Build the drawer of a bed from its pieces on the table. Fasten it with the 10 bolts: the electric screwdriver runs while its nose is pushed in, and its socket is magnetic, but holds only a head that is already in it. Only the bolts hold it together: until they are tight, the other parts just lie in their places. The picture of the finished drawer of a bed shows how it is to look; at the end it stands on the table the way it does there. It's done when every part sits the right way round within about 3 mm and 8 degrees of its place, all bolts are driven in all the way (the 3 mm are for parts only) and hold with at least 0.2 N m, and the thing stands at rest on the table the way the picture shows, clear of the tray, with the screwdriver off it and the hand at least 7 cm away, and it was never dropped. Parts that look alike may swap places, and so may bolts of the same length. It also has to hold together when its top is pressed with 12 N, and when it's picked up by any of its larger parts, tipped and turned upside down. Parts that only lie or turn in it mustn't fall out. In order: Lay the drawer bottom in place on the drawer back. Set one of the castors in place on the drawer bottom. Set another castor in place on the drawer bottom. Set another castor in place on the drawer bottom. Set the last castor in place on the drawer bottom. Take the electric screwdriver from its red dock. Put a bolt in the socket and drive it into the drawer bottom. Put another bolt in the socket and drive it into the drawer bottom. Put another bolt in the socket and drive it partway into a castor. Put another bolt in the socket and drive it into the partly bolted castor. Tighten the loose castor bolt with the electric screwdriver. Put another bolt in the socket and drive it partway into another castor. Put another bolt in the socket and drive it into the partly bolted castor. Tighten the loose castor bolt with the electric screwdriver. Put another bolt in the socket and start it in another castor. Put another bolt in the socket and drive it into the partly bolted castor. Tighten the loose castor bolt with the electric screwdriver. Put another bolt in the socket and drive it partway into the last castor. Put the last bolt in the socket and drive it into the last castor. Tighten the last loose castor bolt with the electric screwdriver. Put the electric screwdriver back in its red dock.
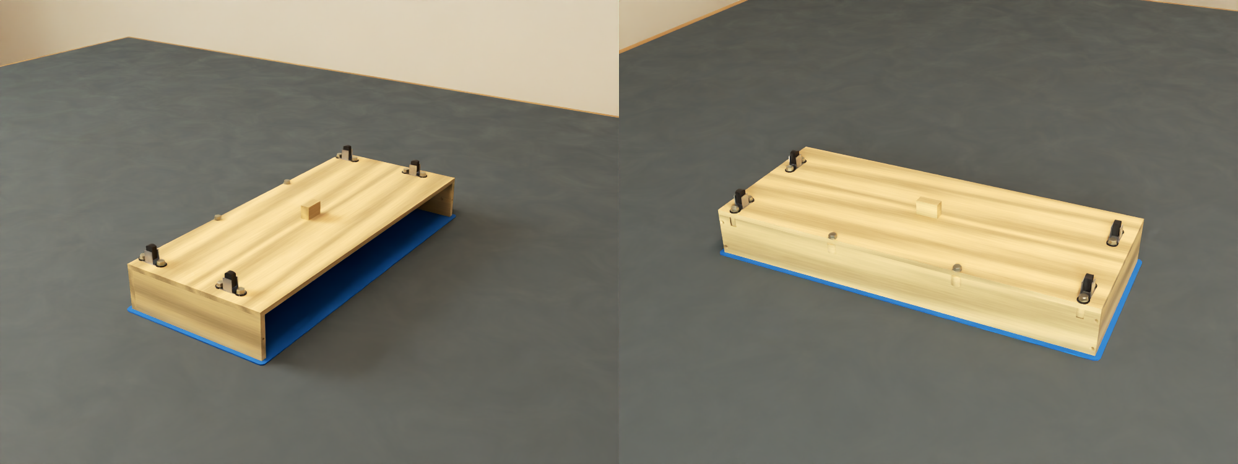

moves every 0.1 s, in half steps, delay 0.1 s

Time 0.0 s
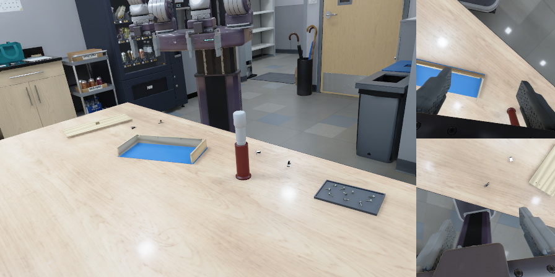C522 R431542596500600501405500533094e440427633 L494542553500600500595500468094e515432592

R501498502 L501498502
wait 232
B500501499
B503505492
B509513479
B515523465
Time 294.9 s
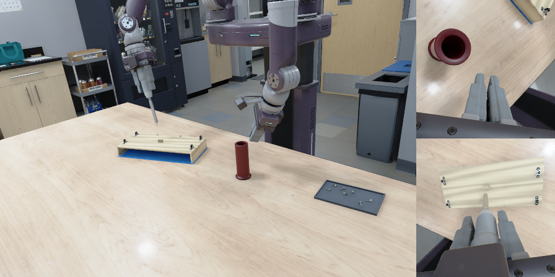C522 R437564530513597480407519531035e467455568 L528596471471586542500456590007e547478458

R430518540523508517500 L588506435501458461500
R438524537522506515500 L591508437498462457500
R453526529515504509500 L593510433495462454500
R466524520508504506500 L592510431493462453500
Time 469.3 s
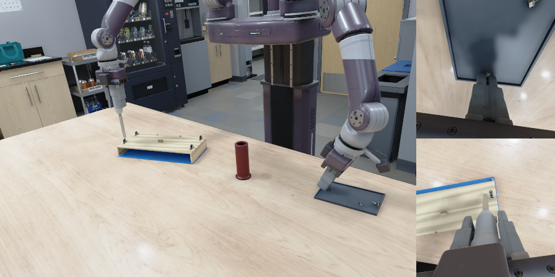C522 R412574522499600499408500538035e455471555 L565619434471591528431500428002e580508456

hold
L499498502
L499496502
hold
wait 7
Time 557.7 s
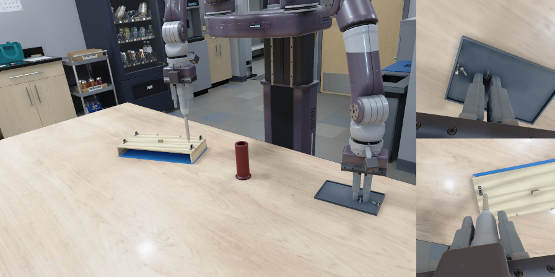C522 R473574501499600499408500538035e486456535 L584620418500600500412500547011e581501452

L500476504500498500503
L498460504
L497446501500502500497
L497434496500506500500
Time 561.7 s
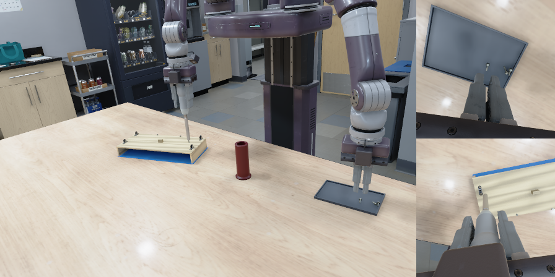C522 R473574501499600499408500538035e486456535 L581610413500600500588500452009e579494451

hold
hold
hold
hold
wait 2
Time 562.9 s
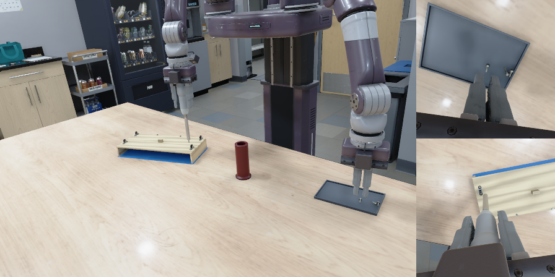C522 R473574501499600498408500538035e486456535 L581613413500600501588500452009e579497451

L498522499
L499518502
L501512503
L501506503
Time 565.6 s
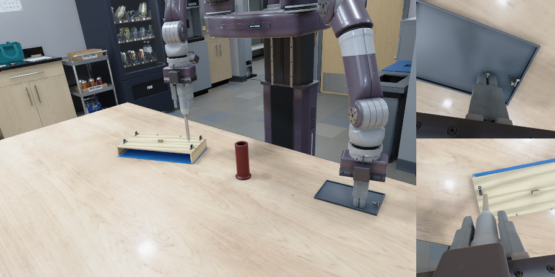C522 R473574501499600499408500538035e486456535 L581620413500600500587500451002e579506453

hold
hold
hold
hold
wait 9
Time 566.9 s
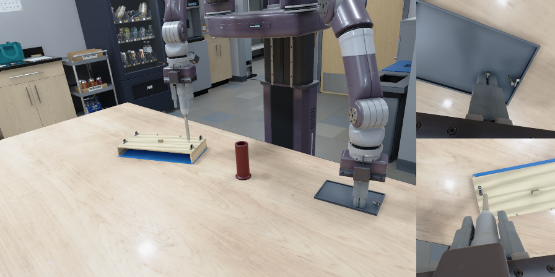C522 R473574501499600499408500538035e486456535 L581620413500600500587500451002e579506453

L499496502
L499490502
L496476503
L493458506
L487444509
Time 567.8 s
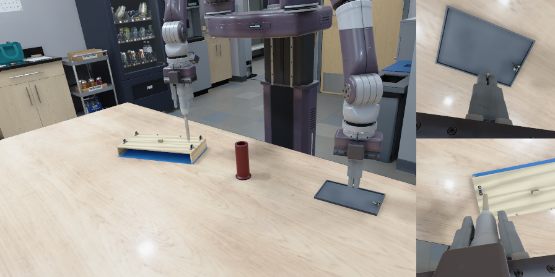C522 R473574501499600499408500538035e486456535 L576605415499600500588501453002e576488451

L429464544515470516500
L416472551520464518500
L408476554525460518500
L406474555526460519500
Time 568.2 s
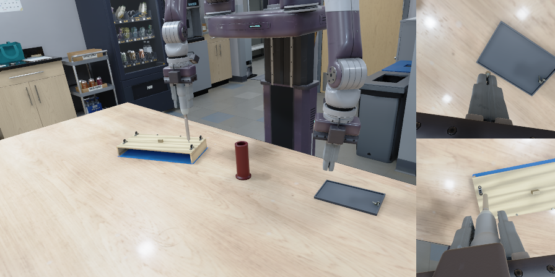C522 R473574501499600499408500538035e486456535 L561597423489599509596513473002e570479451

L408472559527462517500
L408470559529462514500
L408468554532464511500
L410470551532468508500
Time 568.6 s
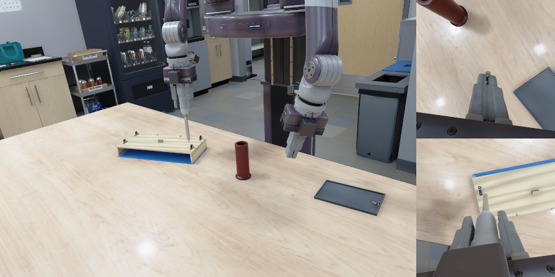C522 R473574501499600499408500538035e486456535 L541592435474594523597525506002e562475453

L414476550530470507500
L415484553526474506500
L415494559525476503500
L416504567524478500500
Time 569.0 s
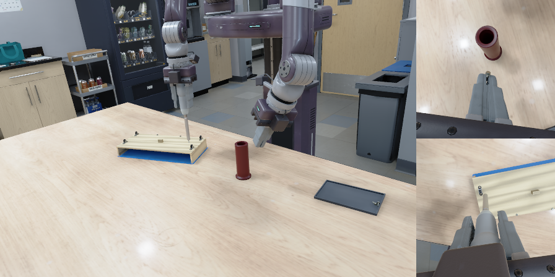C522 R473574501499600499408500538035e486456535 L522587446464586535591524533002e553475455

L418516572522482499500
L417522574522482499500
L419524570520482500500
L421522569520484500500
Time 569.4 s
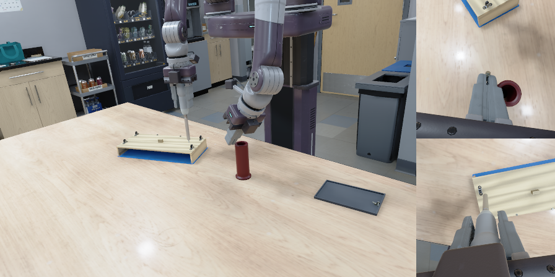C522 R473574501499600499408500538035e487456535 L504590460460580544586516549002e540480460

L424520568520486500500
L420520566520486500500
R504498502 L415524568519486502500
R506500501 L415524568517488501500
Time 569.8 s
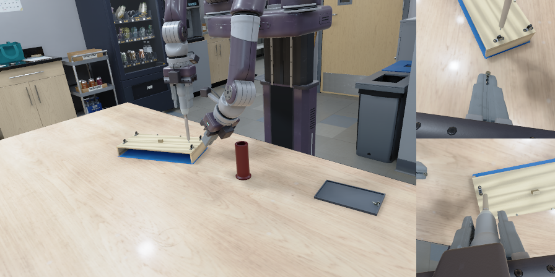C522 R473574501499600499408500538035e487456535 L487595474456574551580506560002e529489467

R511502501 L423518565514490502500
R513502501 L434516562510492502500
R513504501 L449516556505494503500
R511504501 L463518547
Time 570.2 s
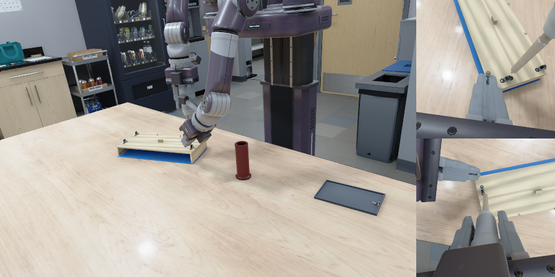C522 R475575501499600498408500539035e488456534 L470600488452568556576500566002e520498476

R505504503 L475520535502498501500
R503502504 L486518520
R501500503 L493514510
L498510504
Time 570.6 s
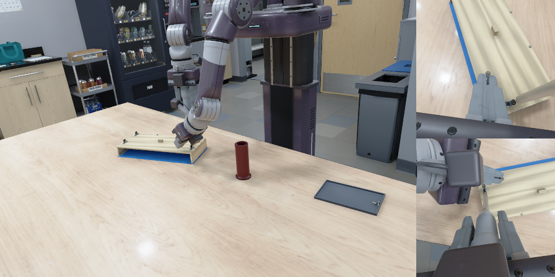C522 R476576501499600498408500538035e488457534 L464605496451567556575499567002e517504482

hold
hold
hold
hold
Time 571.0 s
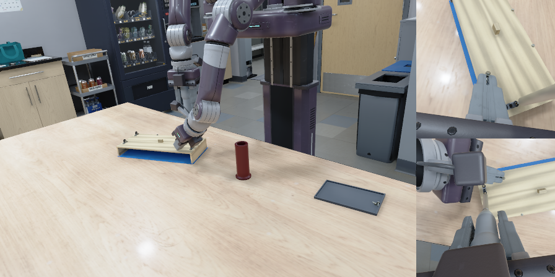C522 R476576501499600498408500538035e488458534 L463606496451567556574499567002e517506482

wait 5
R502498501
R500500500
R500502500
R502502501
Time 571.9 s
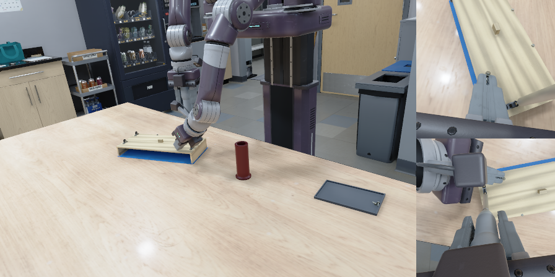C522 R476577501499600499408500538035e488458533 L463606496451567556574499567002e517506482

R502502501
R501502503
R503502504
R503502504
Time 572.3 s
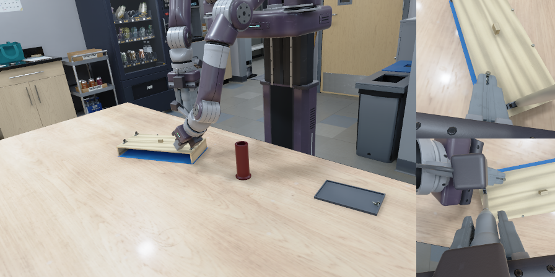C522 R476578501499600498408500538035e488459533 L463606496451567556574499567002e517506482

R503502504
hold
R501500503
R500500500
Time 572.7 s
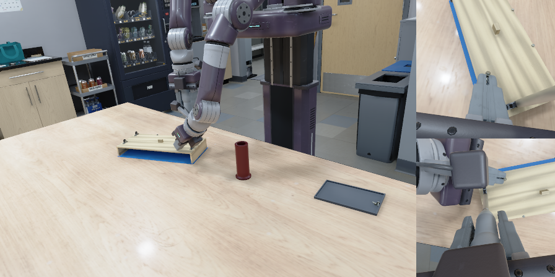C522 R476579501499600498408500538035e488460533 L463606496451567556574499567002e517506482

R500500500
hold
R499498502
R499500502
R501502503
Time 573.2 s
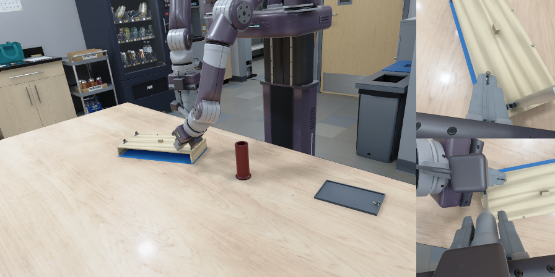C522 R476579500499600499408500538035e488460533 L463606496451567556574499567002e517506482

R501496503
hold
hold
hold
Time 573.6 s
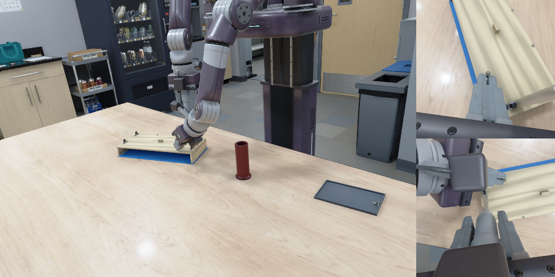C522 R476579501499600499408500538035e488460533 L463606496451567556574499567002e517506482

hold
hold
hold
hold
R501498503
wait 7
R503498504
R502498505
hold
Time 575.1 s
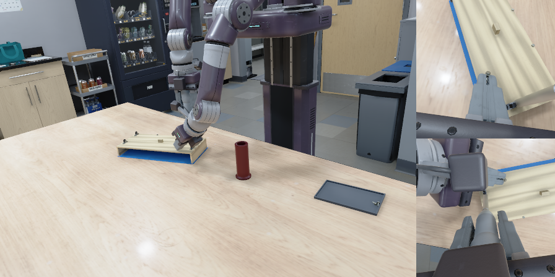C522 R476579501499600498408500539035e488460533 L463606496451567556574499567002e517506482

hold
R501496503
hold
hold
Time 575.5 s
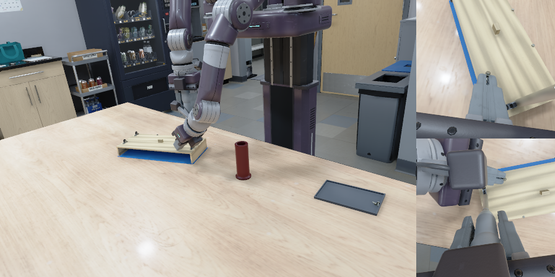C522 R476580501499600498408500538035e488460533 L463606496451567556574499567002e517506482

hold
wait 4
R501502503
R503508504
R502508505
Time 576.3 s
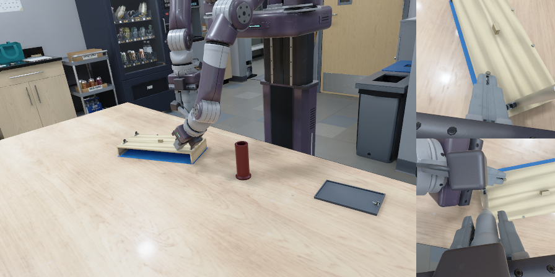C522 R476580501499600498408500539035e488460533 L463606496451567556574499567002e517506482

hold
hold
R499504502503500499500
hold
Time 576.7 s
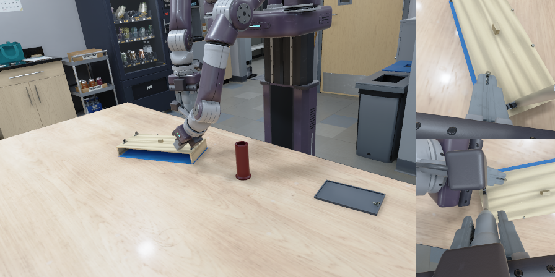C522 R476580501499600498408500538035e488461533 L463606496451567556575499567002e517506483

R500504504
hold
R503502504
R503504504
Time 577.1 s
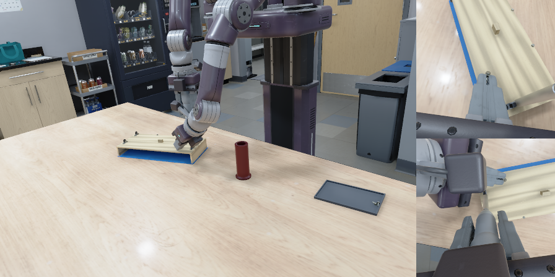C522 R476580501499600499408500538035e488461532 L464606496451567556574499567002e517506483

R500504504
R500504504
R502504505
hold
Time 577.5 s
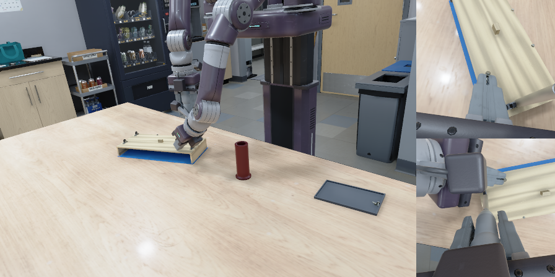C522 R476580501500600499408500538035e488461532 L463606496451567556574499567002e517506482

R503504504
hold
hold
R501502503
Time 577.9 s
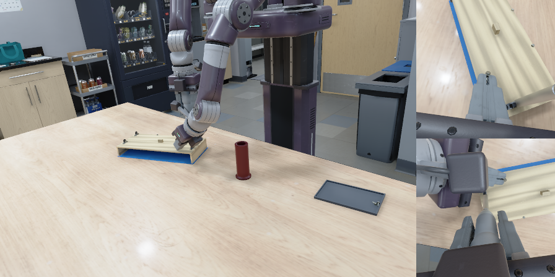C522 R476580501499600499408500538035e488461532 L463606496451567556574499567002e517506482

R499502502
hold
R501502503
hold
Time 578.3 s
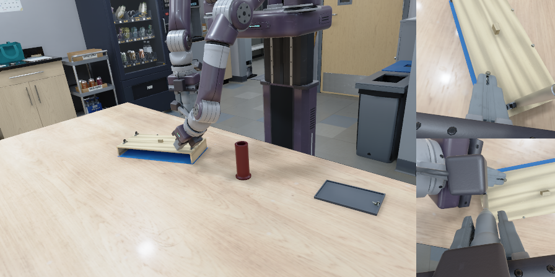C522 R476580501500600499408500538035e488461532 L463606496451567556574499567002e517506482

hold
R501500503
R501498503
hold
R502498501
hold
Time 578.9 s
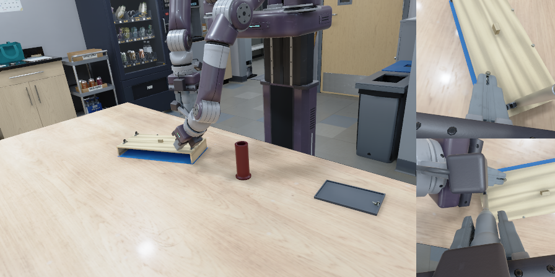C522 R476580501499600499408500538035e488461532 L463606496451567556574499567002e517506482

hold
R501498503
hold
hold
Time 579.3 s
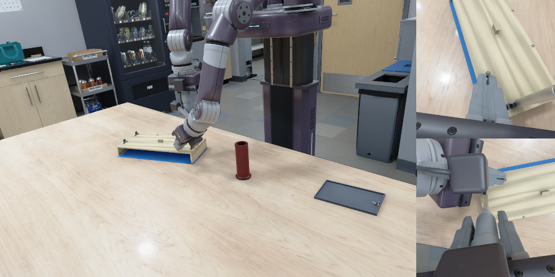C522 R476580501499600499408500538035e488461532 L463606496451567556574499567002e517506482

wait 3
L501500503
L503504504
L503508504
L503508504
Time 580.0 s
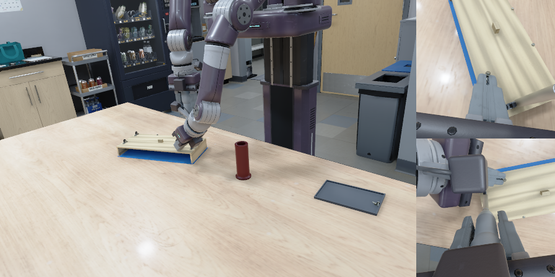C522 R476580501499600499408500538035e488461532 L464607496451567556575499567002e517506483

R501500503 L503504504
hold
R500496504
R500490504
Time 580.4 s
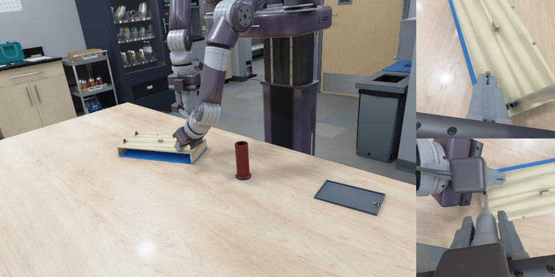C522 R476580501499600499408500538035e488461532 L464608496451567556574499567002e517508483

R500482504
R503474504
R503478504
hold
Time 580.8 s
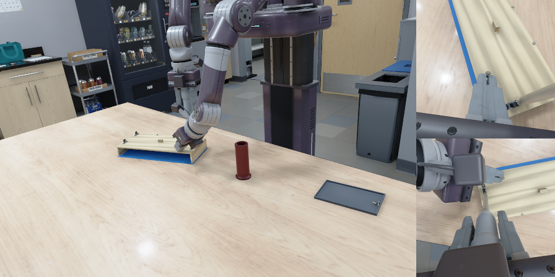C522 R476577501499600499408500538035e488458533 L464608496451567556574499567002e517508483

hold
hold
R502496501
hold
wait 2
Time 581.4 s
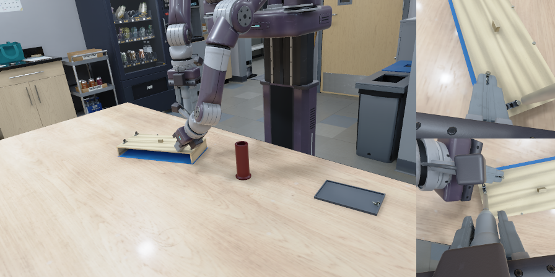C522 R476576501499600499408500538035e488457534 L464608496451567556574499567002e517508483

hold
hold
hold
hold
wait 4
